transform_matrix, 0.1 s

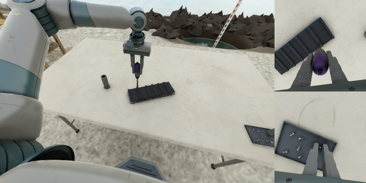R 479 -620 784, -1 0 -100, 30 -95 0, 11. L 596 134 943, 0 0 -100, -1 100 0, 33. Base. Head 14 50. Camera 129 17 1338, 62 16 -77, 24 -97 0
right matrix: 0.954 0.301 -0.006 0.479 0.301 -0.954 0.001 -0.620 -0.006 -0.003 -1.000 0.784; gripper: 0.011
left matrix: -1.000 -0.012 -0.002 0.596 -0.012 1.000 0.001 0.134 0.002 0.001 -1.000 0.943; gripper: 0.033
base: 0.000 0.000 0.000
head: 0.245 0.873

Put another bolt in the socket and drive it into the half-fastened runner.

right matrix: 0.954 0.300 -0.007 0.478 0.300 -0.954 0.001 -0.620 -0.006 -0.003 -1.000 0.777
left matrix: -1.000 -0.013 -0.005 0.596 -0.013 1.000 0.002 0.134 0.005 0.002 -1.000 0.937; gripper: 0.000
head: 0.242 0.874
